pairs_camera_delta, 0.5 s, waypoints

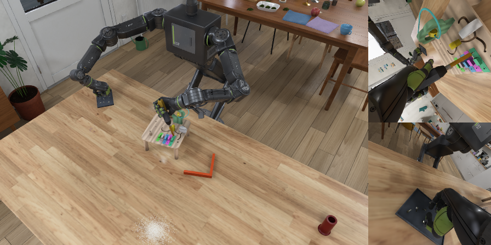R -482 -158 1730, 2 70 72, 94 -26 23, 1, tips 17 35 106, 18 58 108, 7 43 74, -10 40 66, -21 39 60. L -130 -16 1285, -78 63 2, 32 42 -85, 0, tips 64 -97 79, 21 -40 83, 5 -30 65, -11 -30 62, -28 -40 70. Base. Camera 1890, -2 -70 -71

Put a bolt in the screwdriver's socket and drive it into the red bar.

R: position x=+0 y=+0 z=+0 grip=+1 thumb thumb_x=+0 thumb_y=+0 thumb_z=+0 index index_x=+0 index_y=+1 index_z=+0 middle middle_x=+0 middle_y=+0 middle_z=+0 ring ring_x=+0 ring_y=+0 ring_z=+0 little little_x=+0 little_y=+0 little_z=+0 | L: position x=+9 y=+1 z=-7 rotation rx=+2.5 ry=-2.6 rz=+2.5 thumb thumb_x=+0 thumb_y=+1 thumb_z=+1 index index_x=+0 index_y=+0 index_z=-3 middle middle_x=+0 middle_y=-1 middle_z=-4 ring ring_x=+0 ring_y=-1 ring_z=-3 little little_x=+0 little_y=-1 little_z=-1 | base forward=+0 left=+0 turn_left=+0.0
